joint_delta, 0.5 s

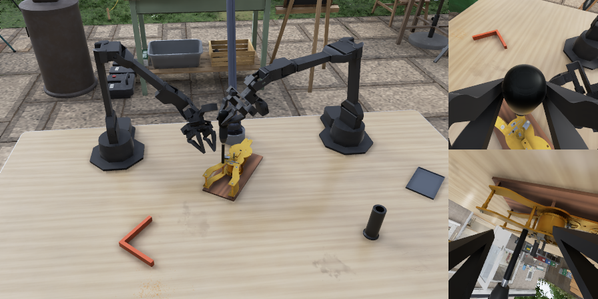R joints 93 1 135 -81 49 -86, 193 -115 98, 72 41 -55, -67 61 -42, 65. L joints 71 12 83 -1 36 1, 248 -71 253, 25 -71 -65, -94 -34 0, 34. Camera 1282 -183 918, -79 9 -60, 11 99 0

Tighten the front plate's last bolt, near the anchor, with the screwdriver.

L500500500500500500490
